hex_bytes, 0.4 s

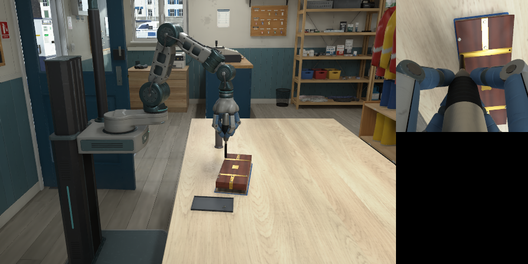R 116 447 1415, 0 100 -5, 44 -4 -90, 23, tips 0 -26 155, 28 0 156, 0 16 156, -15 0 156. Base. Camera 1374, 0 30 95, 100 1 0

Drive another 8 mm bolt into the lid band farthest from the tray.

7FE7F581A800800800F29800800800800800800800800800800800800800800800
